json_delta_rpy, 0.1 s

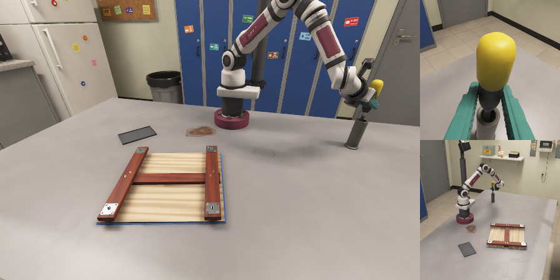R 92 498 174, -62 62 -49, 71 71 0, 29. Camera 867 158 434, -81 -26 -52, -29 96 -2

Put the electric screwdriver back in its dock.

{"arm": {"position": {"x": 0.3, "y": 0.7, "z": -9.2}, "grip": 0.00}}
